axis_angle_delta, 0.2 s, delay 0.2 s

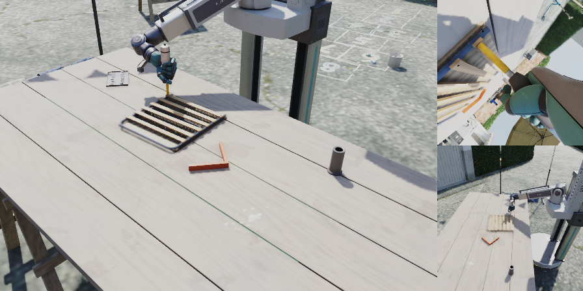R 585 12 123, 64 76 -13, -76 60 -26, 0, tips 36 65 102, 19 31 74, 6 29 74, -8 25 70, -21 27 71. Base. Camera 1573 1208 853, -61 -56 -56, -68 73 1

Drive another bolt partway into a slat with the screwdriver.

position: -0.1 0.5 -0.1; rotation: -1.00 -0.05 0.00 3.2; thumb: -0.2 0.4 -0.3; index: 0.0 0.0 -1.1; middle: 0.0 0.0 -0.3; ring: 0.0 0.3 -1.8; little: 0.3 0.0 -2.2
